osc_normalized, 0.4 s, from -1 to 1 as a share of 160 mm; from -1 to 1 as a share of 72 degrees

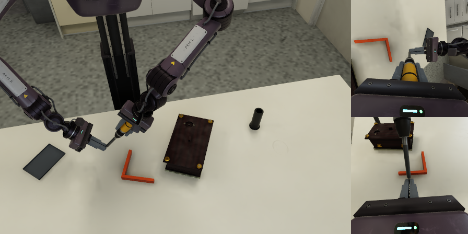R 437 -113 105, 23 71 -66, 95 -31 0, 2. L 466 -20 227, -17 -55 -82, -45 -70 56, 30. Base. Camera 1161 30 1100, -63 13 -77, 21 98 -1

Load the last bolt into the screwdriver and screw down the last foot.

[-0.003, 0.001, 0.004, 0.000, 0.000, 0.000, 1.00, 0.009, -0.019, 0.004, 0.000, 0.000, 0.000, 1.00, 0.000, 0.000, 0.000]
